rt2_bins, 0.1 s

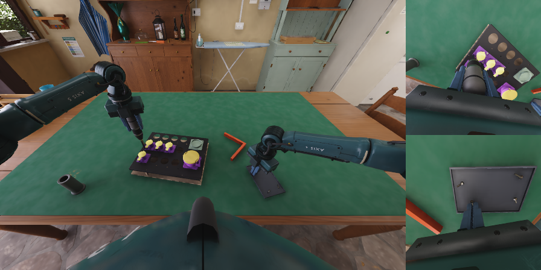R 424 -225 16, -2 4 -100, -89 -46 0, 2. L 528 275 184, 0 0 -100, 26 -97 0, 35. Base. Head 0 44. Camera 111 0 541, 72 0 -69, 0 -100 0

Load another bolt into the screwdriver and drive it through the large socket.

0 128 128 129 128 128 128 255 128 128 129 128 128 128 196 128 128 128 128 128
